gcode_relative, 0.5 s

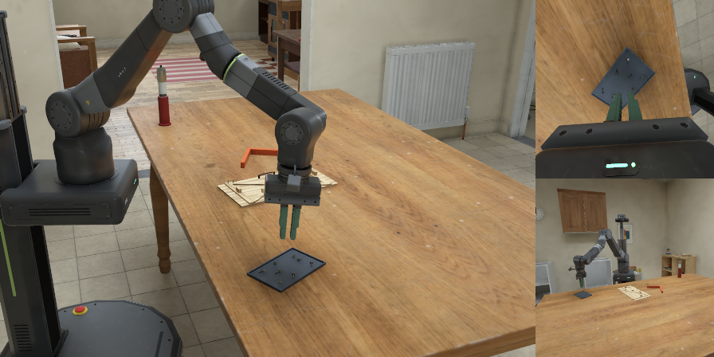R 571 -369 849, -7 -4 -100, -100 0 7, 10. Base. Camera 490 -1420 1420, 3 92 -39, 100 -3 0

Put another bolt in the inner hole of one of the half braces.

G91 G1 X12.8 Y-29.1 Z-23.9 A1.9 B-4.3 C-8.7 S10.2
